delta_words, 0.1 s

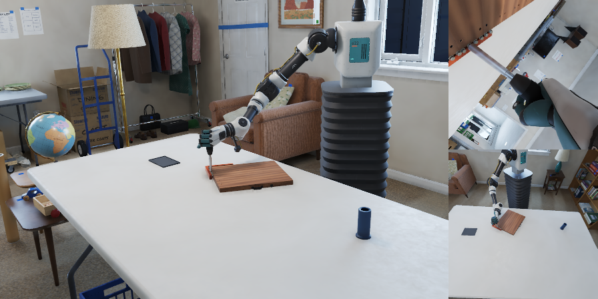R -149 534 1889, -99 8 14, -13 10 -99, 0, tips 35 63 103, 20 37 69, 5 36 68, -9 33 64, -22 31 60. Base. Camera 692, -1 29 96, 100 4 0

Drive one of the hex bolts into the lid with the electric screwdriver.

R right 0 tipaway 0t500502500i501510488m499509489r498510487l500510487 B500500500
